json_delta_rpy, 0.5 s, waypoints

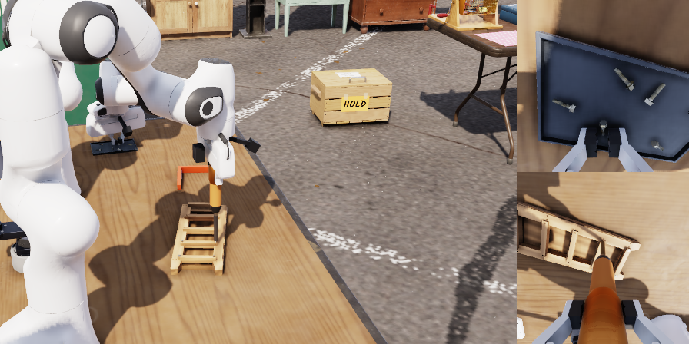R 442 -67 222, 0 0 -100, 5 -100 0, 34. L 272 687 16, 0 0 -100, -96 -29 0, 10. Camera 111 -1511 940, 26 86 -43, 96 -28 2

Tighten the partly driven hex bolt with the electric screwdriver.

{"right": {"position": {"x": -1.5, "y": -0.9, "z": -2.8}, "rotation": {"roll": 0.2, "pitch": -0.4, "yaw": 0.0}, "grip": 0.00}, "left": {"position": {"x": 0.2, "y": 0.3, "z": -1.7}}}
